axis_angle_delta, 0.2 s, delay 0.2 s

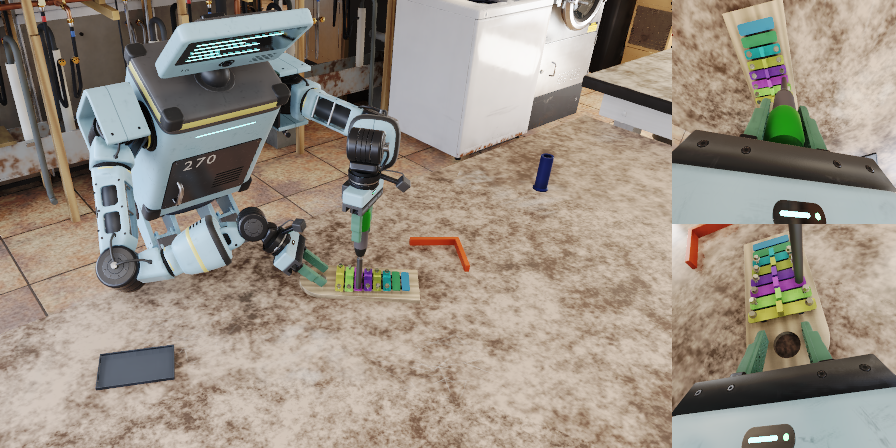R 527 40 27, 51 58 -63, 76 -66 0, 48. L 612 84 175, 0 -1 -100, 42 -91 1, 38. Base. Camera 1486 -697 915, -66 54 -53, 62 79 3

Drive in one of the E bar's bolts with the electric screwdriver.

right position: 0.0 0.0 -0.5; rotation: -0.76 0.63 -0.12 0.6
left position: 0.1 0.1 -0.6; rotation: 0.08 0.89 -0.45 0.4; gripper: 2.8
base: 0.0 0.0 0.0
